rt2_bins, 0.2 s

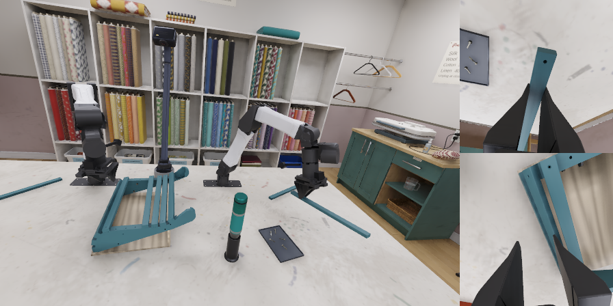R 253 -171 131, 0 4 -100, 8 100 4, 44. L 351 574 123, 26 14 -96, -32 95 5, 18. Camera 990 135 556, -91 18 -37, 15 98 11

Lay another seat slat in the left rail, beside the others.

0 126 93 124 127 143 113 106 146 109 152 133 119 122 228
